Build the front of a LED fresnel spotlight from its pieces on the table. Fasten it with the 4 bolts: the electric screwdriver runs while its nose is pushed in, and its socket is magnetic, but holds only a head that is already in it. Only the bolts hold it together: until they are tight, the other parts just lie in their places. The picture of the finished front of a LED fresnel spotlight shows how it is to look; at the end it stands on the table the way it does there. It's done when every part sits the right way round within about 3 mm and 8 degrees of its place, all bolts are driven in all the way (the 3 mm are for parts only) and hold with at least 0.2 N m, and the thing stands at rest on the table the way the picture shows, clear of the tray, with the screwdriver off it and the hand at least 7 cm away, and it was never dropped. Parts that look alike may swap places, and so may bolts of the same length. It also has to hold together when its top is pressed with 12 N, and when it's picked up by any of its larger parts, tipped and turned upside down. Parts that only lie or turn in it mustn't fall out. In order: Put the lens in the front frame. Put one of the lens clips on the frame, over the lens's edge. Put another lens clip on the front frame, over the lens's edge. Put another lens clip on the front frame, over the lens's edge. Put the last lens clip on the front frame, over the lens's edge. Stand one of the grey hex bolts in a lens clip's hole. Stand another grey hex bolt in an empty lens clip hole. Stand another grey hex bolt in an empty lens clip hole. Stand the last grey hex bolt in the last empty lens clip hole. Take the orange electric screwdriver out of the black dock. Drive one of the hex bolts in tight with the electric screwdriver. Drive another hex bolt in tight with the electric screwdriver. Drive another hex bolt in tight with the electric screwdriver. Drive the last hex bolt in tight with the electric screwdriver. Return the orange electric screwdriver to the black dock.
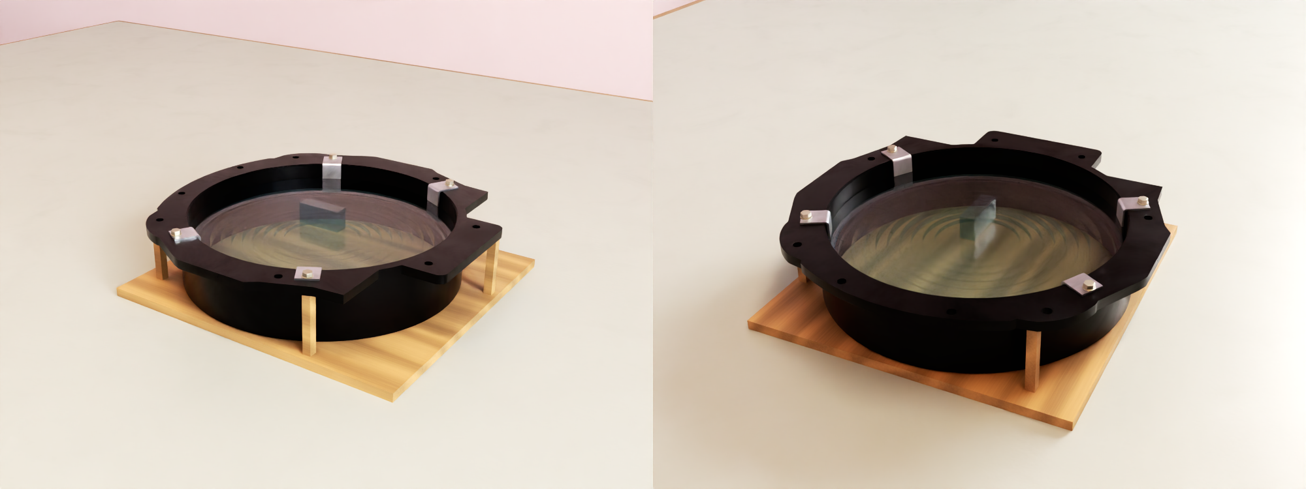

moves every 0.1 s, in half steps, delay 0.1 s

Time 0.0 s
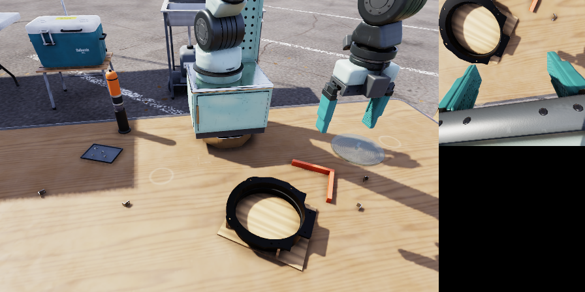C538 R569573363500600500598500519094e529471420

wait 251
R502498501500500500460
R504492505500502500460
R511488513500504500460
R524490530500510500460
R541500549500518500460
R553514568500524500474
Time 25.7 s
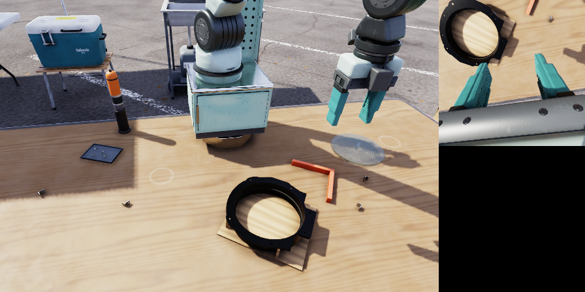C538 R572571368500600500599500514055e529470423

R560526576500526500500
R563534582500526500500
R567538584500528500500
R567540584500528500500
R563540580501526498500
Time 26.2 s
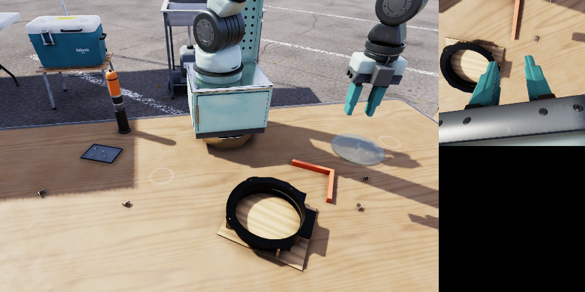C538 R588578388500600500599500490036e537470429

R561544579501526498500
R558548575500526500500
R560552576500526500500
R559554573500524500500
R556560571500524500500
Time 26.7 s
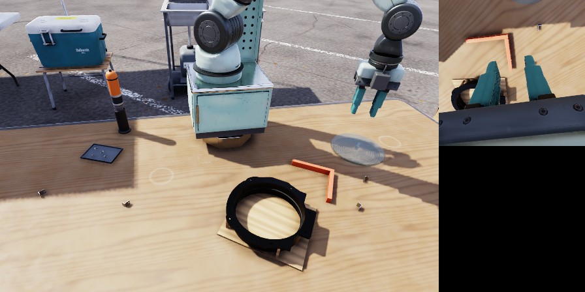C538 R603591408500600500594500467036e549475434

R555564569501524498500
R552566567501522498500
R548568565500522500500
R548574562500520500500
R545582558498518499500
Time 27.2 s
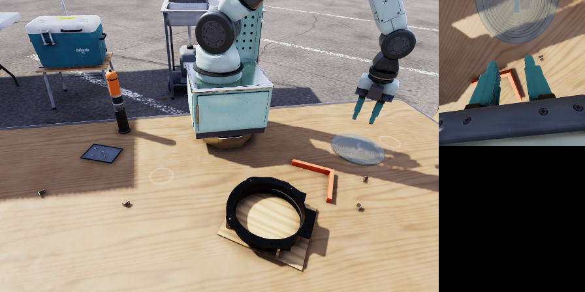C538 R617608426499600500586501449036e566485441

R539588548499516497500
R532590541501514498500
R523582529500510500500
R514570520500506500500
R508550509
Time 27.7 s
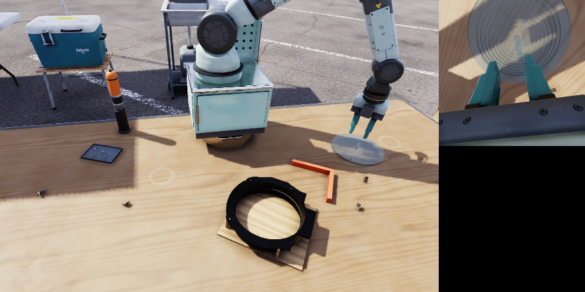C538 R625629436499600500579501439036e581501448

R505532503
R502514501
hold
hold
hold
hold
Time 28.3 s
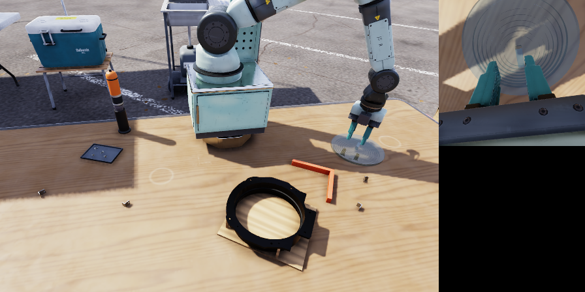C538 R626635437500600500579500438036e584507448

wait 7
R503502499
R504504500
R508508498
R512514495
R513520494
R511526497
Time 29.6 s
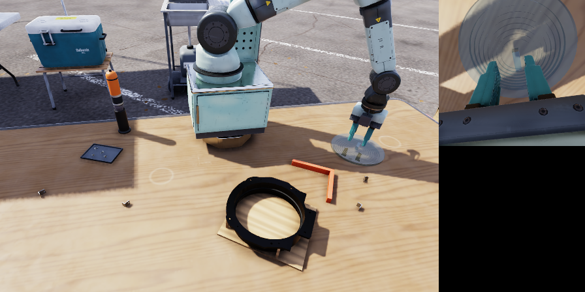C538 R627637437500600500579500438036e585509448

R508524498
R504518500
R503510499
hold
R499502502500500500464
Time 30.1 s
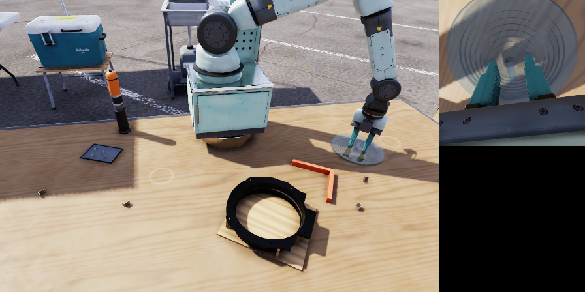C538 R629642436500600500579500438036e587514447

hold
R500500500
hold
hold
hold
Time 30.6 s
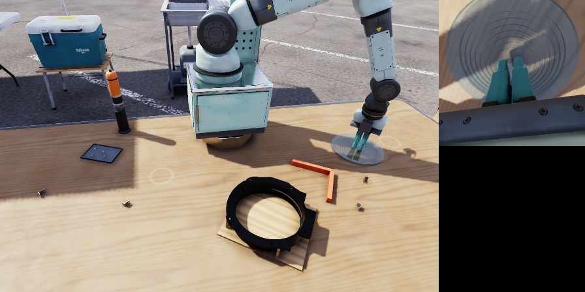C538 R629642436500600500579500438009e588514447

hold
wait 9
R500500500500500500500
R500494500
R499484502
R491468492500496500500
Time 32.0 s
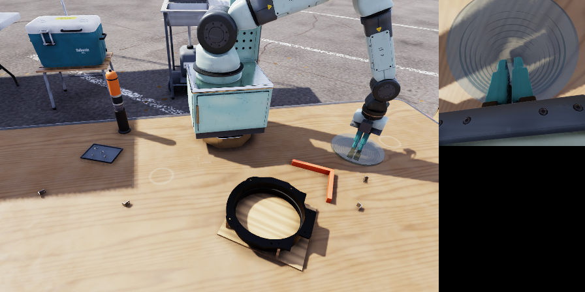C538 R629642436500600500579500438009e587514447

R478454483500488500500
R458446464500476500500
R441448450500466500500
R430456437500460500500
R422466435500458500500
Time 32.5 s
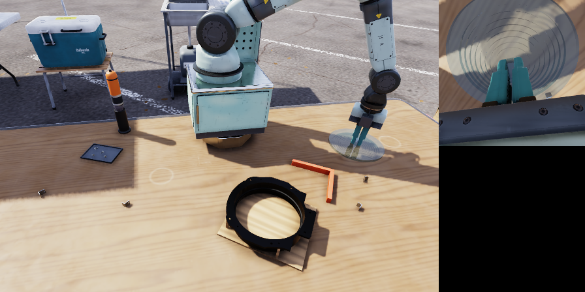C538 R621632430500600500587500451009e581503442

R422472435500458500500
R419474433500456500500
R419476433500454500500
R419480433500456500500
R419486433499456502500
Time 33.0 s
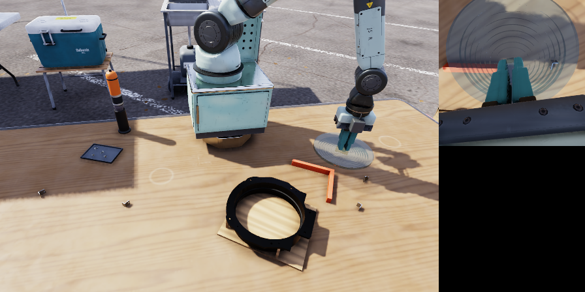C538 R601625412501600500599499489009e567493425

R422488435499456502500
R421490436499456502500
R420490434500456500500e428492436
R422492435500456500500
R422492435500456500500
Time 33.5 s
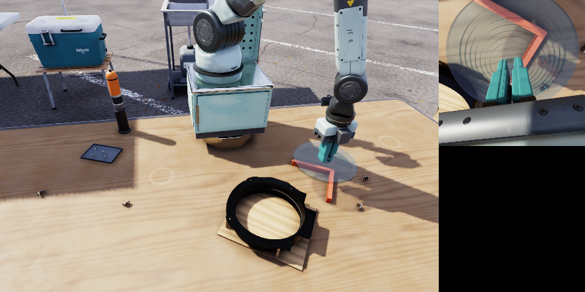C538 R580623395501600500596500529009e552489410

R419492433500456500500
R420490431500456500500
R420492431499456502500
R418498430499456502500
R420504434500456500500
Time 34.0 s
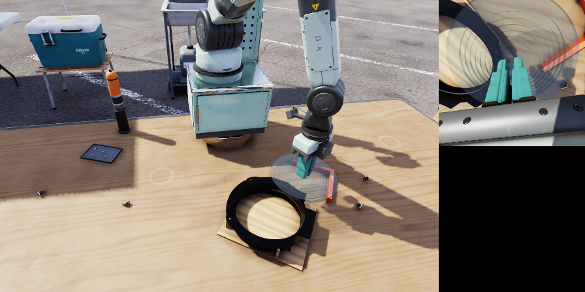C538 R562622380501600500579499561009e531489396

R417506432500456500500
R429508439500460500500
R439512449500466500500
R462514466500478500500
R476516482500488500500
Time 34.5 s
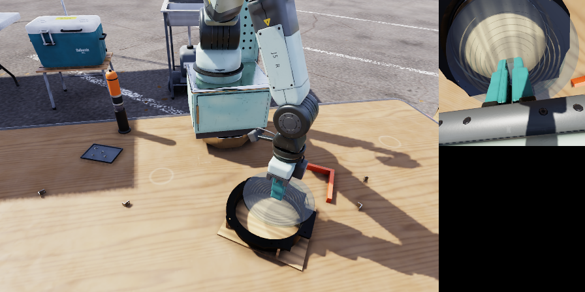C538 R542624363500600500551500586009e511494387

R492510493500494500500
R498504499
hold
hold
hold
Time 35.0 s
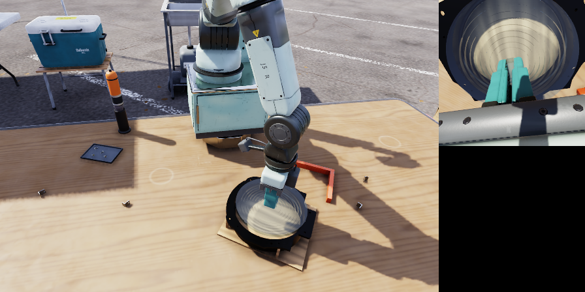C538 R538628359500600500543500590009e509497384

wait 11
R497498501497500501500
R496502502
R497504505497500501500
R498504503497500501500
R498502503496500502500
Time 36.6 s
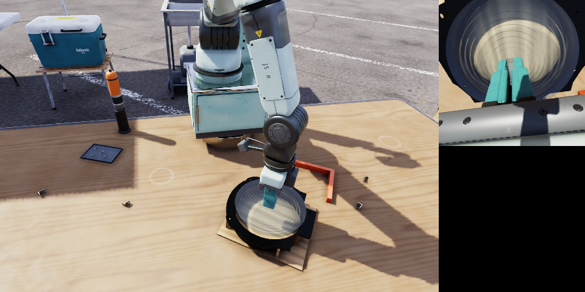C538 R537629360500600498543502590009e511497385

R499502502
R499502502
R500502500
R503502499
R503502499
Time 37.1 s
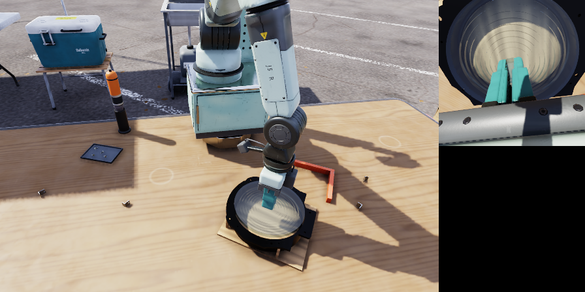C538 R537630360499600497543503590009e514497385

R503502499
R500502500
R500504500
R500504500
R500504500
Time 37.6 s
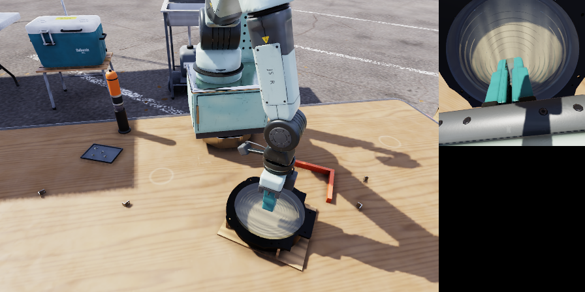C538 R537632360499600497543503590009e515498384

R500502500503500499500
R502502501
R502502501503500499500
R502504501501500498500
R502504501502500497500
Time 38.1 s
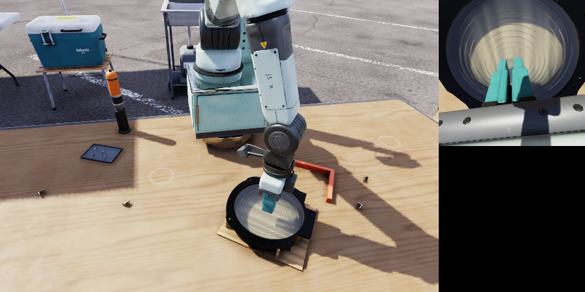C538 R537634360499600499543501590009e514500383

R502504501
R502502501503500499500
R502502501
R502502501
R502502501
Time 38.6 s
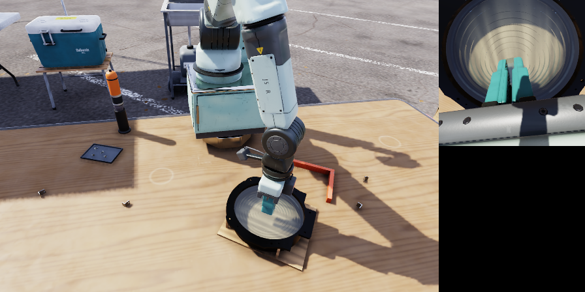C538 R537635360500600500543500590009e513502381

R502502501
R502502501
R500504500
R500496500
hold
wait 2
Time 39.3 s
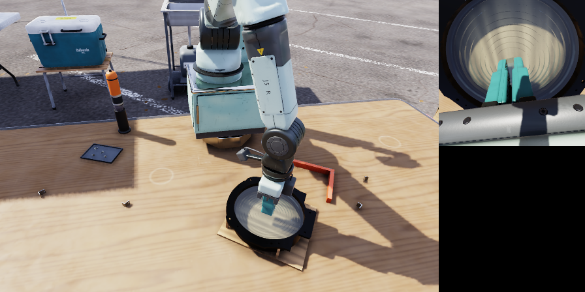C538 R537635360500600500543500590009e513502381

hold
hold
R500500500500500500515
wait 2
R499500502
hold
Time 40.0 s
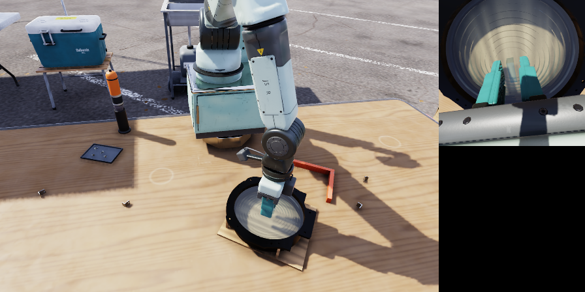C538 R537635360500600500543500590024e513502381

hold
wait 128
R500496500
R500488500
R506476501
R517464507500502500500
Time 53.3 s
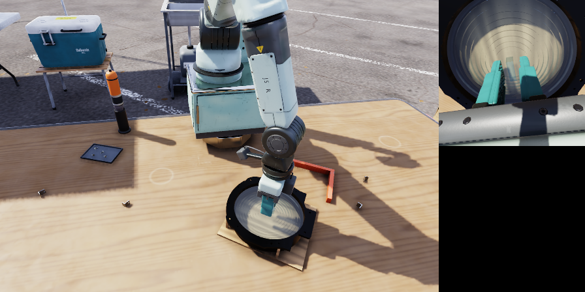C538 R537634360500600500543500590024e513501382

R536460518499506497516
R561466530498512496500
R579476539498516496500
R588484544498516496500
R590492545498516496500
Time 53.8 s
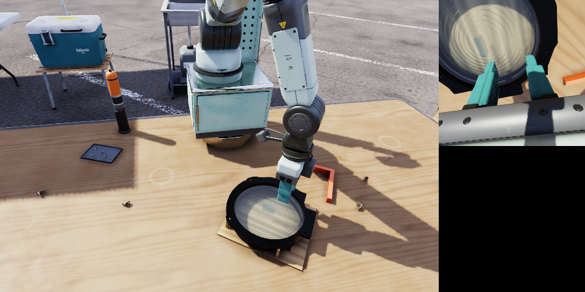C538 R551626367502600498551500586040e519494388

R591496543499518495500
R592500544499518495500
R591502543498518496500
R595506548498518496500
R595508548498518496500
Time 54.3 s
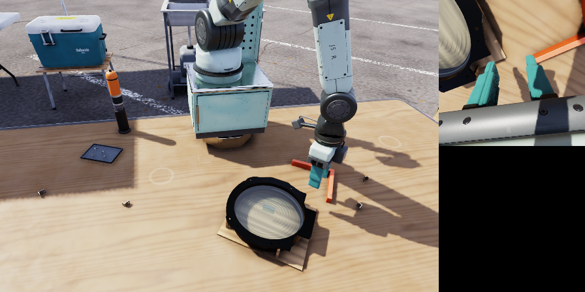C538 R574625378505600496564500577040e539493396

R594510545497516498500
R596512546497516498500
R591514543498516496500
R588514544496518495500
R589518546496516495500
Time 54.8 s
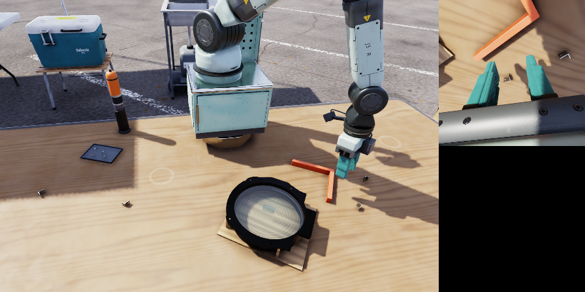C538 R598628390507599493575499566040e558497408

R586524543497516498500e562534545
R580532537497514498500
R563536527497512498500
R544536520499508497500
R525530509499504497500
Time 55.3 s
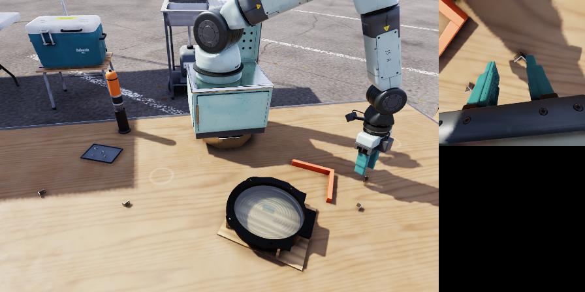C538 R618636400507599489583500556040e574506419

R511518504
R503508502
hold
hold
hold
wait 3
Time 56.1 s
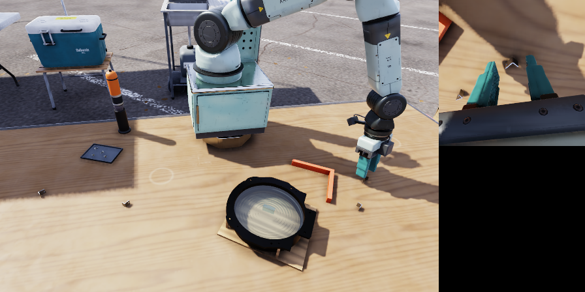C538 R620639401509599489583499556040e577510421

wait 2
R500502500500500500490
R498506499
R498508499500502500500
R498510499
R500512500
R500512500499502502500
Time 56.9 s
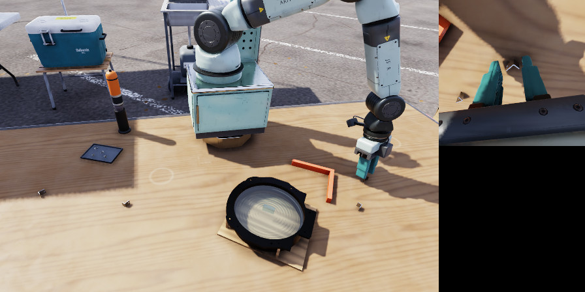C538 R619641400508599489584499555030e578511421

R500510500
R501510498
R501510498
R501510498
R500510500
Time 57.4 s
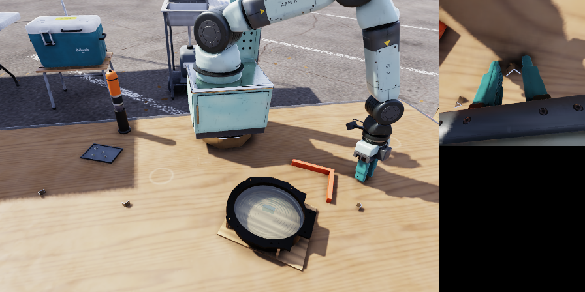C538 R620644400508599488584500554030e579514421

R500508500
R500506500
R500504500
R500504500
R500504500
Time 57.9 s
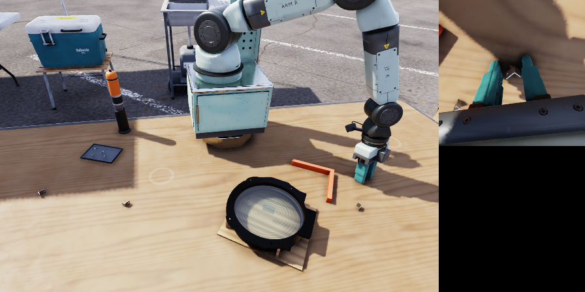C538 R620645400508599488584500554030e580515421

R498504499
R500500500
hold
R500500500
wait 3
R500500500500500500489
hold
hold
R500500500
R498500499500500500497
hold
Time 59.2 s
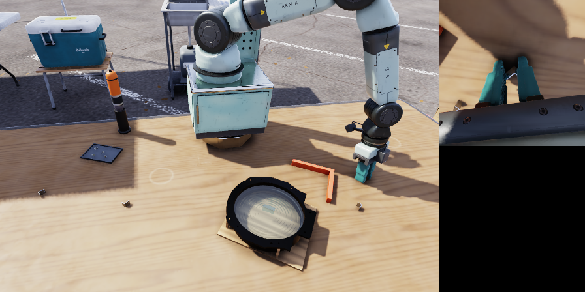C538 R620646400508599488584500554020e580515421

R500500500
R500500500500500500496
R500500500500500500508
R500500500
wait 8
R500494500
R499484502500498500500
R494474499503484502500
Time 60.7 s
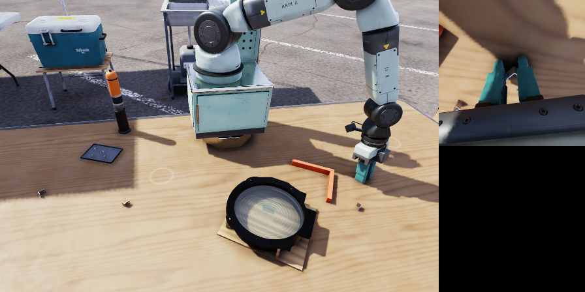C538 R619645400508599488584500554019e580515421

R490472494507464504500
R484474488509444508500
R479480488510432510500
R477486487509426512500
R477490487509424517500
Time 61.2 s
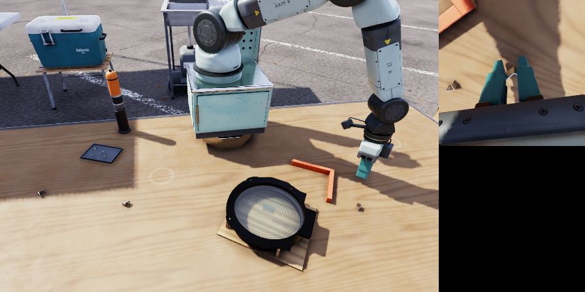C538 R617639399506600495565500576019e571511410

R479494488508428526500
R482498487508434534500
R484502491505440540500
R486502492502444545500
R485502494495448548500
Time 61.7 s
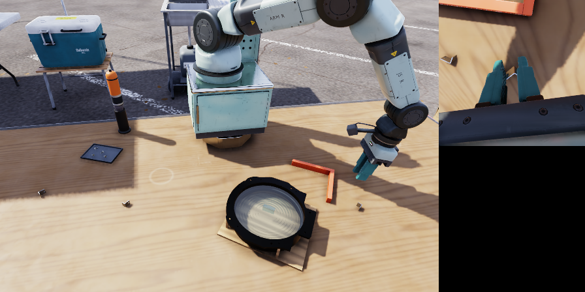C538 R611637395482598501503500600019e568519401

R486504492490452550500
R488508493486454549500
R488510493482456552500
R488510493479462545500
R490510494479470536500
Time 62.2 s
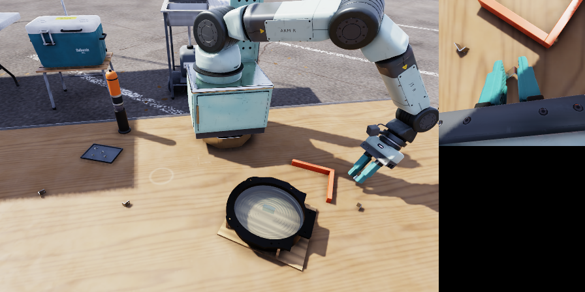C538 R608639393446581478461499592020e582534413

R494512494485478526500
R498514496490486517500
R499510497
R500504500496498502500
hold
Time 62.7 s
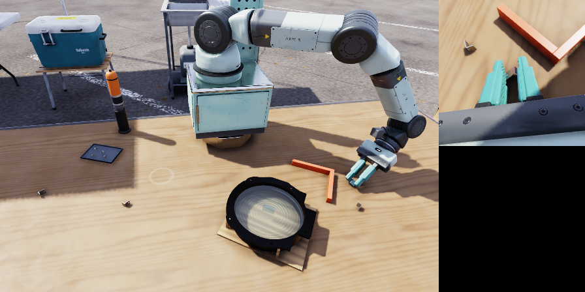C538 R606642392436565459445499584019e588545422

hold
hold
R500502500
R500504500
R499506502
R499506502
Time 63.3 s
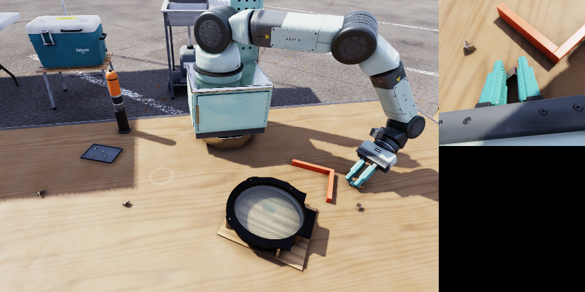C538 R606642392436564458445500584019e589545423

R499506502
R500506500
R500506500
R500500500
hold
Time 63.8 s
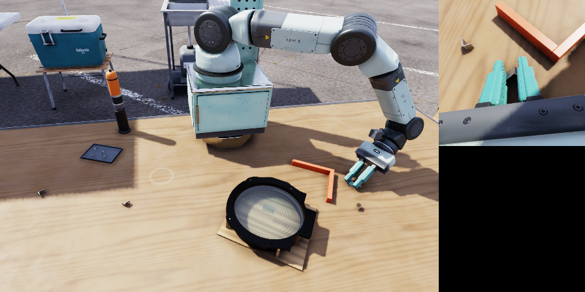C538 R606643393436564458445500584019e589546423

hold
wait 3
R500500500500500500514
R500500500500500500512
hold
hold
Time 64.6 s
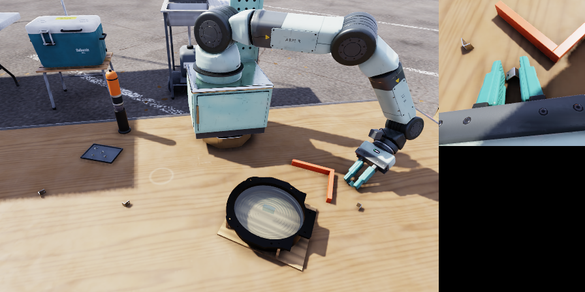C538 R606643393436564458445500584031e589546423

hold
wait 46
R500492500
R501484498
R503476499502516497500
R503478499503536495508
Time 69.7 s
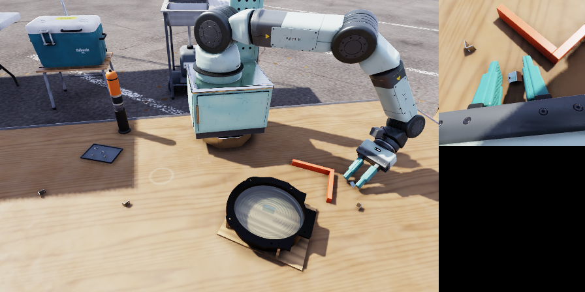C538 R606641392436565459446500584031e589544423

R504482498505556491500
R504486500504570489500
R505490499502578488500
R505494499501582487500
R504498500501582487500
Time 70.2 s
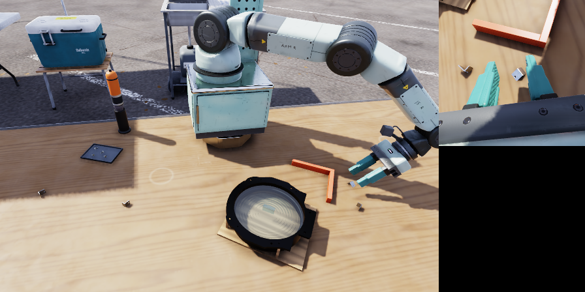C538 R608637392430572499499500600039e585549414

R504498500498582487500
R504500500495580488500
R507502500493580489500
R506504501494570490500
R504504500495560493500
